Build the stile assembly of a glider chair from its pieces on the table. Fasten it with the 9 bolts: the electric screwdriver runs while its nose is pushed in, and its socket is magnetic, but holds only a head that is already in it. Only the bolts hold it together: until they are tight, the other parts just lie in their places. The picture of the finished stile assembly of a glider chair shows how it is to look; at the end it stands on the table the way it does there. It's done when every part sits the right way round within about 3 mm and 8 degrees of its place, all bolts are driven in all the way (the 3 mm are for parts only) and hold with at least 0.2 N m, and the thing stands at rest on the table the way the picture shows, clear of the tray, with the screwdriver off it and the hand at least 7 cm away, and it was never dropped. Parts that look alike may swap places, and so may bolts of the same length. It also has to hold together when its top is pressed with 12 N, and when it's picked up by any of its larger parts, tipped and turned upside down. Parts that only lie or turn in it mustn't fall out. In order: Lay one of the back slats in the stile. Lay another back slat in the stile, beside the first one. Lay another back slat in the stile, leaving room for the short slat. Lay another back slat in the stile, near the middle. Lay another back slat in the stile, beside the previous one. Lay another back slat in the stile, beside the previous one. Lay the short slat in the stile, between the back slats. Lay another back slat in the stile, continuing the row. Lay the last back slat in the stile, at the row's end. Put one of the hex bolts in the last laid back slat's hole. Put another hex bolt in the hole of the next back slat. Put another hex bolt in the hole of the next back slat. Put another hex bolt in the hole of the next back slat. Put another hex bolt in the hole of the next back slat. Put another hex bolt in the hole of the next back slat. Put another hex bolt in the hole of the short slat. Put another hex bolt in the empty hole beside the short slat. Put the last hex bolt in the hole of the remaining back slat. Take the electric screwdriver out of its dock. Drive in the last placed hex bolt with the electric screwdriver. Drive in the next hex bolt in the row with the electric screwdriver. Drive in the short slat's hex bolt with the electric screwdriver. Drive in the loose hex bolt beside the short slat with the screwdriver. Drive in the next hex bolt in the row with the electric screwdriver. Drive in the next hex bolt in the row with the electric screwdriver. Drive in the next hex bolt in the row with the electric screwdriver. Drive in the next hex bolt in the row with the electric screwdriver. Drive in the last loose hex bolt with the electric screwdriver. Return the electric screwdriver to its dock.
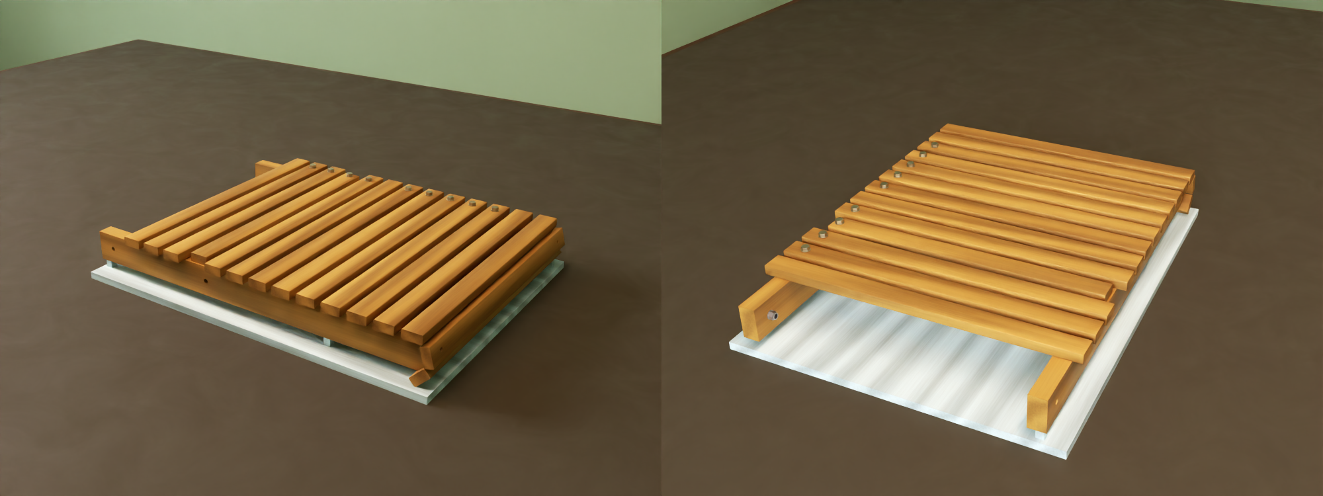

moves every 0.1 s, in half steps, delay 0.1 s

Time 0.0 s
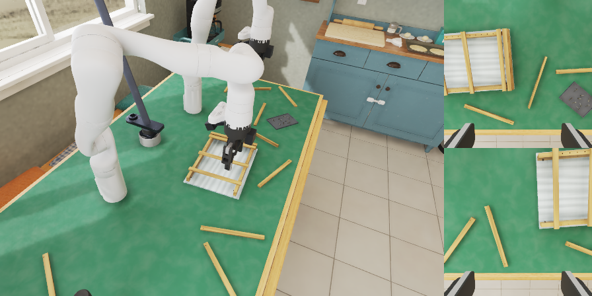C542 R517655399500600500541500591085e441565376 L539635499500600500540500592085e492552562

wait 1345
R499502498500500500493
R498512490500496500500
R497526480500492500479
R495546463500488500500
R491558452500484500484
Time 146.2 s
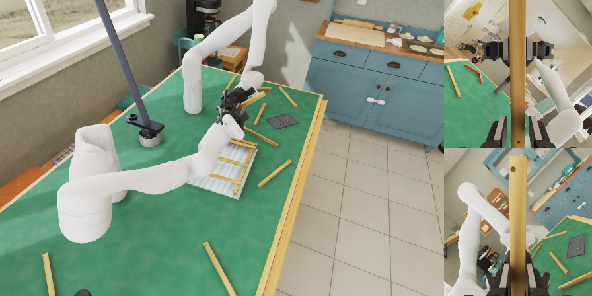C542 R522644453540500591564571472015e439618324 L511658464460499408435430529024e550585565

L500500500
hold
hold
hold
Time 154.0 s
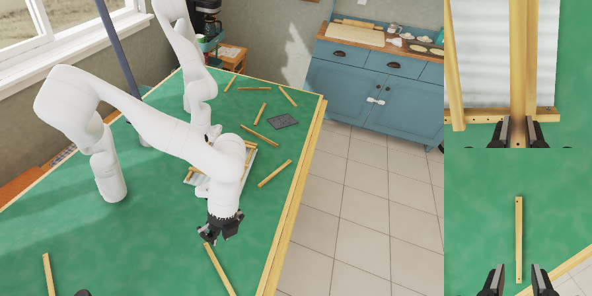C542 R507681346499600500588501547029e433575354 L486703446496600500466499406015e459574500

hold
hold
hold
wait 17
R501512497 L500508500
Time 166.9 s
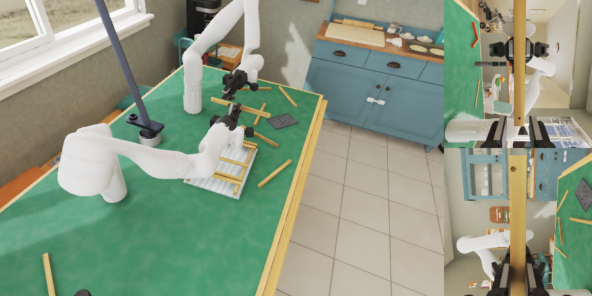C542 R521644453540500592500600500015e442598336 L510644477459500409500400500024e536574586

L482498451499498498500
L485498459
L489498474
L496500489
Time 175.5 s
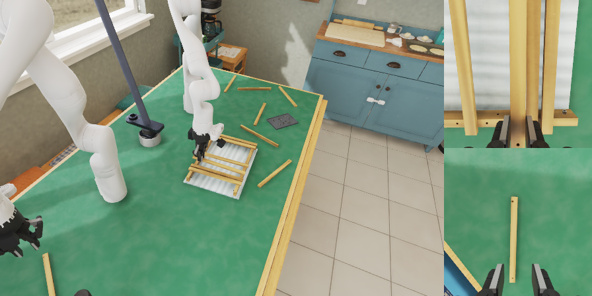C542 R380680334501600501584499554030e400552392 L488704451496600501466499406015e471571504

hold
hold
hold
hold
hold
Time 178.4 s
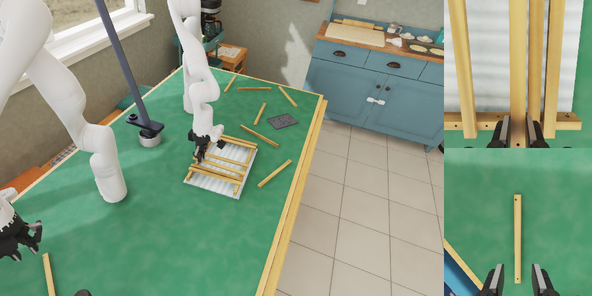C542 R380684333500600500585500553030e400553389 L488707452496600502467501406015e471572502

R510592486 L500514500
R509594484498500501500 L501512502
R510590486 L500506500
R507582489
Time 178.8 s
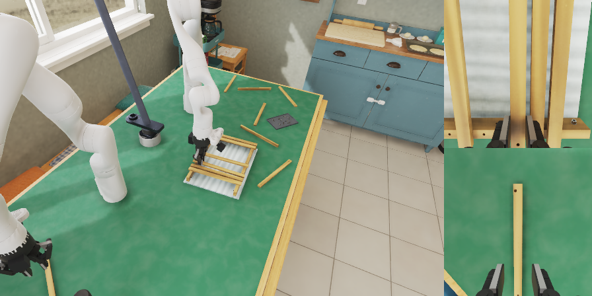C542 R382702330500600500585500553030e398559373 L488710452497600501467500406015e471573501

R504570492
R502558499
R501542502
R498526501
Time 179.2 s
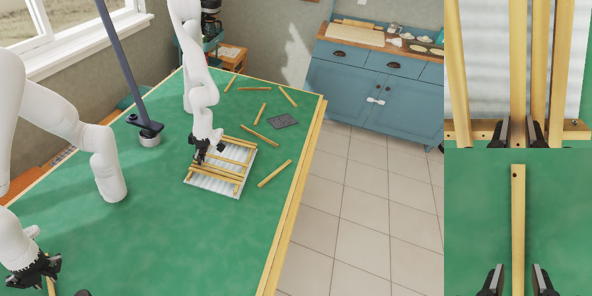C542 R383717328500600500585500553030e396566360 L488711452497600501467500406015e471573501

R499516498
R502512499
R501510502
R500504500500500500482
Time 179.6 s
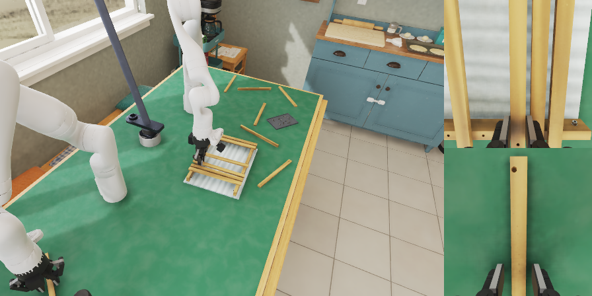C542 R383722328500600500585500553030e394569356 L488711452497600501467500406015e471573500

hold
hold
hold
hold
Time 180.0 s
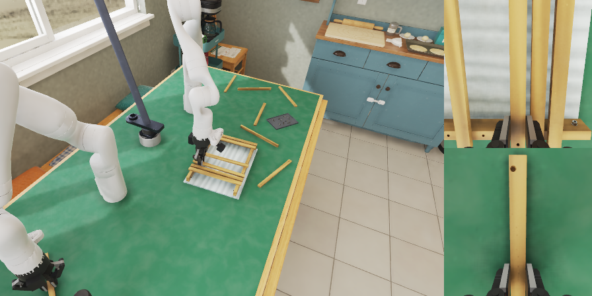C542 R383722328500600500585500553015e394569355 L488711452497600501467500406015e471573500

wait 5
Re565506485 Le525496504
hold
hold
hold
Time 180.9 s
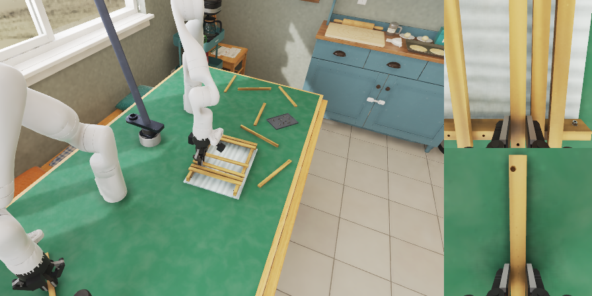C542 R383722329500600500585500553015e400570354 L488711452497600501467500406015e474573501

hold
L497500499
hold
hold
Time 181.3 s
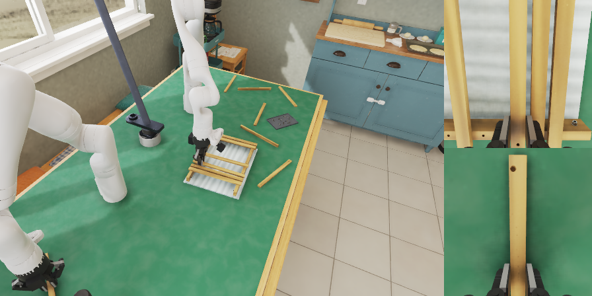C542 R383722328500600499585500553015e402570353 L488711452497600501467500406015e474573501

hold
hold
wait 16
R500498500 L500500500500500500515
R500482500 L500500500500500500504
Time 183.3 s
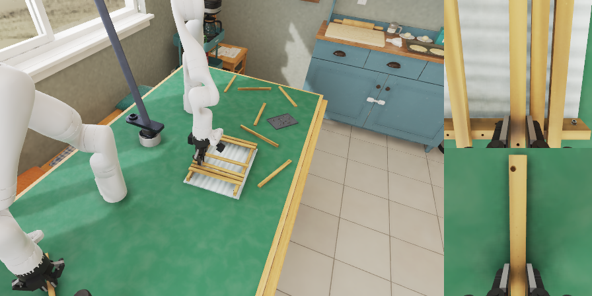C542 R383722328500600500585500553015e402570353 L488711452497600501467500406015e474573501

R501460502500498500500
R509436507504490499500
R521420518509480497500 L500498500
R536412527514462493500 L500488500
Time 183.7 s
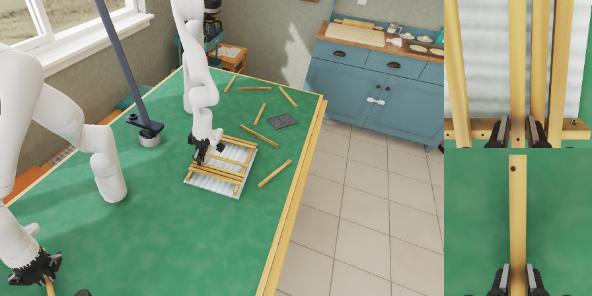C542 R385713330501600501582499557015e405566360 L488711452497600501467500406019e474573501

R546416539519448489500e504466564 L502474499
R556424550522442484500 L502468499
R561430556523440481500 L501472502
R569442560521438477500 L505470509491500503500
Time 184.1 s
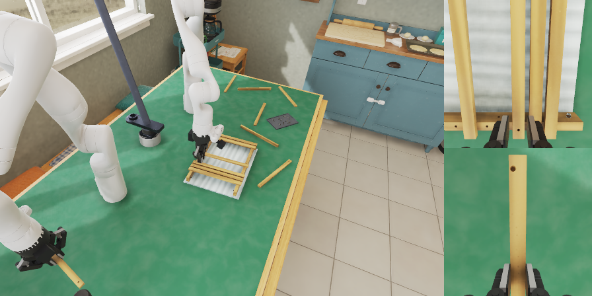C542 R394695338507599514556484581015e407558374 L488706452497600501467500406019e474571503

R574452562518440474500 L512466515479500508504
R576462564518444472500 L518460521473500512500
R573468561516448473500 L517458524471500513500
R576472562515448471500 L519456523469500514496
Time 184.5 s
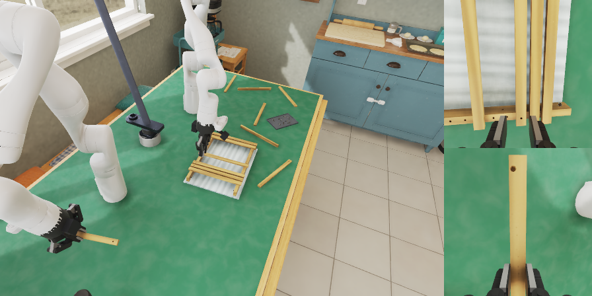C542 R409685351514594531514467593015e407555381 L490699455491599487467485407023e479564514

R579472565514448467500 L516456520471502513500
R580472569514448463500 L517458517473502512500e551476581
R579472569512448462500 L514462516474500510500
R577472570511450460500 L515466518476500509500e548486574
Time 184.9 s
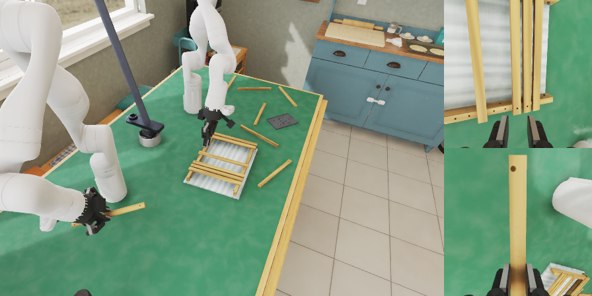C542 R425679365521586546470461587015e408555383 L494690459483593467468463413020e489557532

R574472569510452458500 L513468517476500511500
R573472567509456456500 L514468516476500511500e548496568
R575474564509458456500 L512468515478500510504e547500566
R576472564509458454500e498506484 L514468516478500510500
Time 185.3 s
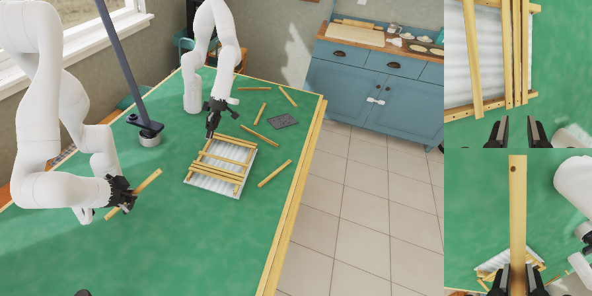C542 R440673379527576559432471568015e408555383 L496683462477585452471447420020e497555546

R577472565508460452500 L514468516476502511500e547506566
R577470565505464449500 L514468516476502511500e555512569
R578470567505466449500 L514466516474502511500
R578470567504468447500 L515462518473502512500e561522580
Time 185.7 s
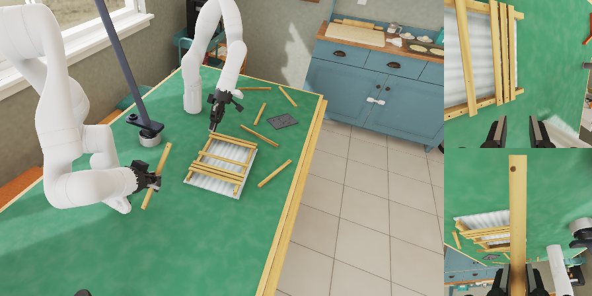C542 R456667393531563571410496543015e409556380 L499676466472575440474434430024e506555560

R578472567503468445500 L518458519469500514500e570532592
R575472566503472445500 L516452522467500514503
R572472563503474445500 L520448525463502516500
R571472559503476445500 L523442528457502518500e576560604
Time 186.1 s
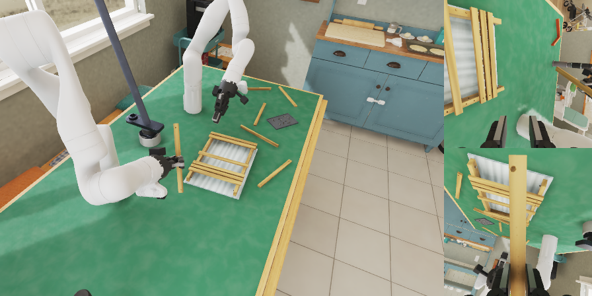C542 R472662407535549580407531522015e412558375 L502667470467558425480418446025e516560577

R571470559503478444500 L527432533452500520495
R571468561502482442500 L532420535446500522497
R571470561502484442500 L533416533444502522500
R569472556501486444500e527536445 L530420530446502522500
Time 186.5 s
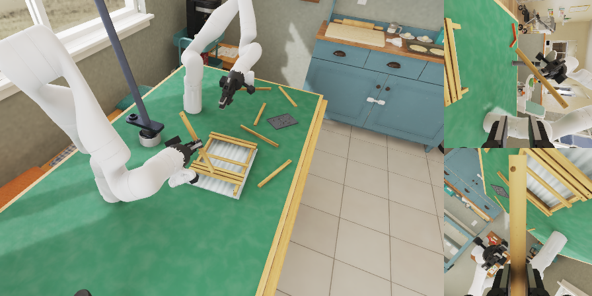C542 R485656418537535586422561509015e416562367 L507655476462530413489405472023e529572599

R566474553502490446500 L514446510461500516500
R563476551500492449500 L502476487479500508500
R562478552501494451500 L493494481
R563476549501496451500
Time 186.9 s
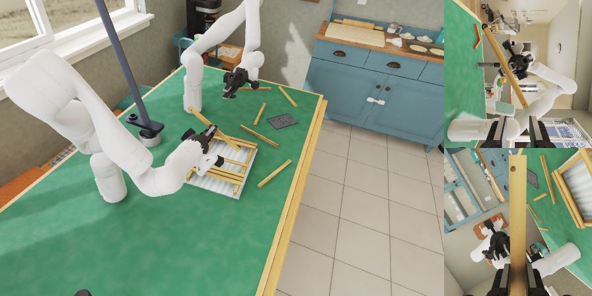C542 R501650431539518590454589502015e423570356 L511643478460501408499400499024e542589610

R563478549501496451500e543560444
R562478552499498451500e540580430
R560480553499500458500
R553484557501502468500e555558469
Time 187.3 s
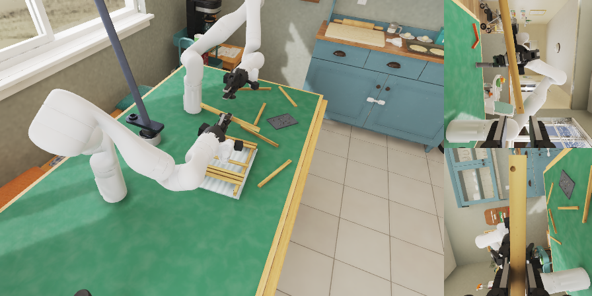C542 R514646442539504592488599501015e433583345 L511643477460501408499400499024e543590610

R540492551501502480500
R526498542
R515500522
R506500511 L500500500
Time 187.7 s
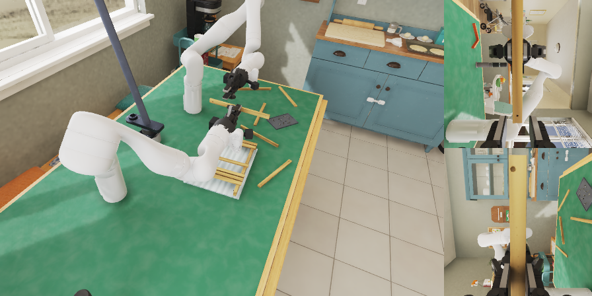C542 R521644452539499592500600501015e443591342 L511643477460501408500400499024e543590610

hold
hold
hold
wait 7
L499500496
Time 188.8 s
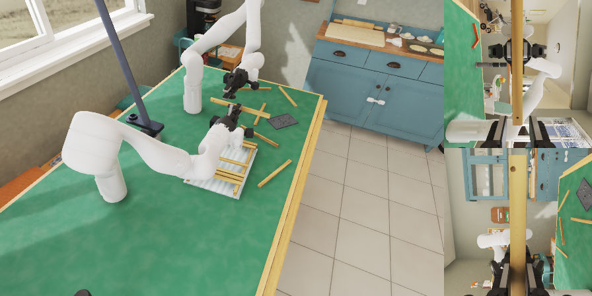C542 R521644452540499592500600501015e444591342 L511643477460501408500400499024e543590610

L493500486
L485500471
L481500460503500501500
L480502456
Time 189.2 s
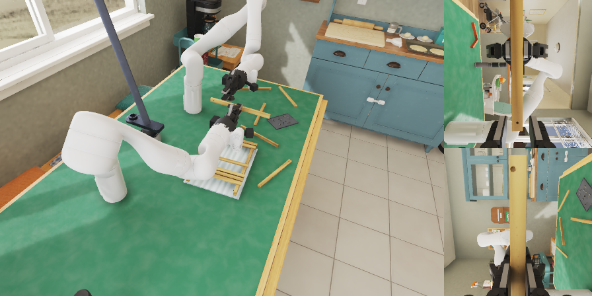C542 R521644452540499592499600501015e444591342 L509643473460501409500400499024e545591607

L483502464
L489500474
L494500483
L497500491
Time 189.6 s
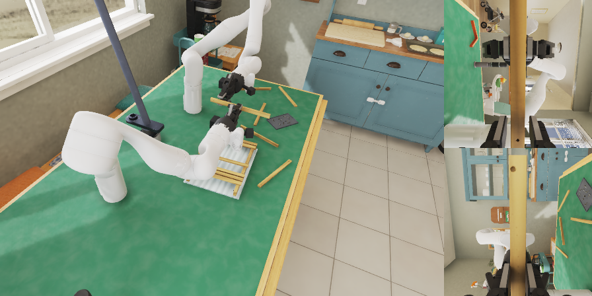C542 R521644452540499592500600501015e444591342 L506643466459502409500400498024e549592599

hold
L500500500500498500488
L500500500
hold
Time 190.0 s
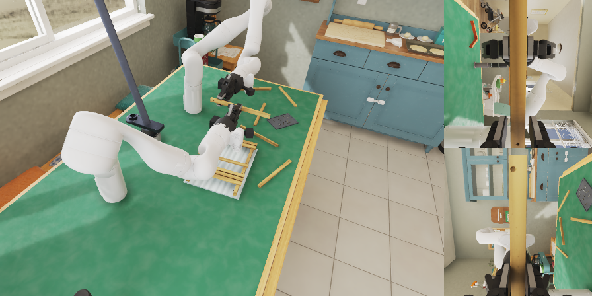C542 R521644452540499592500600501015e444591342 L505643465460502408500400498024e550592598

hold
hold
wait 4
Le464438447
hold
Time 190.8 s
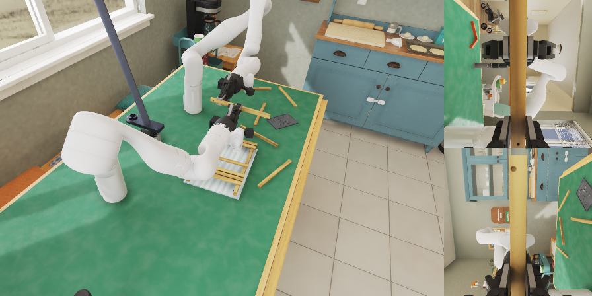C542 R521644452540499592499600501015e444591342 L505643465460501408500400498015e550592598

R500500500
hold
hold
hold
hold
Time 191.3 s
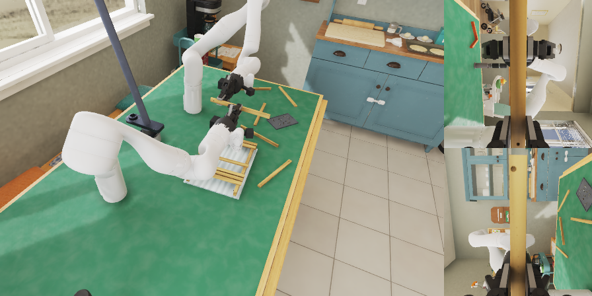C542 R521644452540499592499600501015e444591342 L505643466460502408500400498015e545584592

hold
R500500500500500500515
hold
hold
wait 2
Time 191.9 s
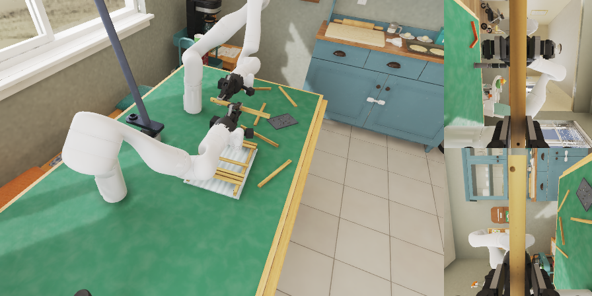C542 R521644452540499592499600501030e444591342 L505643465460502408500400498015e545584591

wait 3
R497500492 L503500508
R489500476 L509500524502500499500
R484500461 L512512532511500496500
R482500457 L501538521530502489500
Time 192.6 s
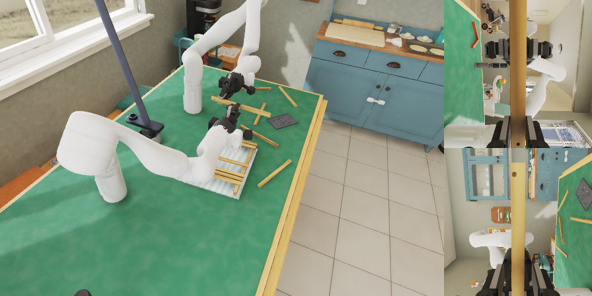C542 R520644449540499592499600501030e442591341 L506644469461503408500400497015e544583594

R484502461495498498500 L487560505545502484500
R486506467482498496500 L480568492551502481500
R484510468467498491503 L481564488551500481500
R477516460451496488500 L483556489545500484500e399432422
